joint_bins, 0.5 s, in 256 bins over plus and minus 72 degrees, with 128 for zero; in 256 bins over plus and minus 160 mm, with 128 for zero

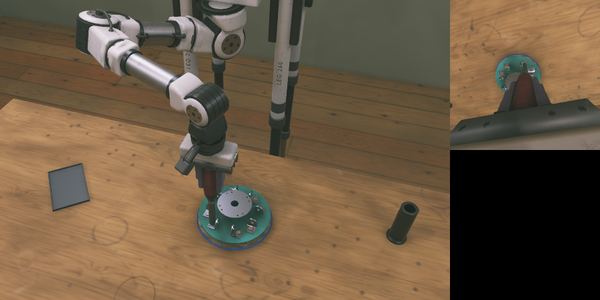R joints 42 109 -86 111 -71 87 69, 675 119 174, -1 0 -100, -1 -100 0, 31. Torso joints 565. Base. Camera 1236 345 869, -68 -23 -70, -31 95 -1

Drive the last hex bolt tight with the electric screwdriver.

128 128 128 128 128 128 128 1 128 128 128 128
